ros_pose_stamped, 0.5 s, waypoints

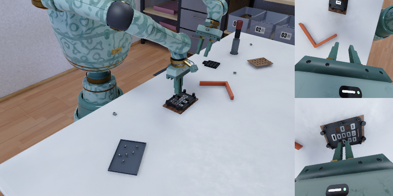R 450 70 816, 5 0 -100, 4 -100 0, 10. L 413 300 900, 0 -43 -90, -100 1 0, 32. Base. Camera 1016 -773 1446, -55 62 -55, 75 66 0
right_pose: {position: {x: 0.4498, y: 0.0696, z: 0.8156}, orientation: {x: -0.999, y: -0.022, z: -0.027, w: 0.000}}
right_gripper: {position: 0.0098}
left_pose: {position: {x: 0.4134, y: 0.3000, z: 0.8997}, orientation: {x: 0.688, y: -0.692, z: 0.155, w: 0.156}}
left_gripper: {position: 0.0320}
base: {forward: 0.0000, left: 0.0000, turn_left: 0.000}

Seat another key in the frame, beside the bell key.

right_pose: {position: {x: 0.4486, y: 0.0669, z: 0.8113}, orientation: {x: -0.979, y: -0.021, z: -0.203, w: 0.004}}
right_gripper: {position: 0.0099}
left_pose: {position: {x: 0.4133, y: 0.3001, z: 0.8998}, orientation: {x: 0.688, y: -0.692, z: 0.155, w: 0.156}}
base: {forward: 0.0000, left: 0.0002, turn_left: 0.000}
